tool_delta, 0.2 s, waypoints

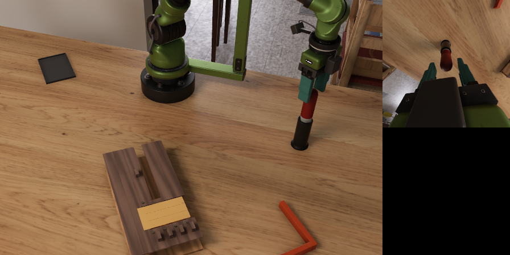R 302 670 862, -1 100 0, -74 -1 -68, 54. Camera 856, 0 68 74, 100 -1 0

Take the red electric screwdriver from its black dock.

R499499522500500500500
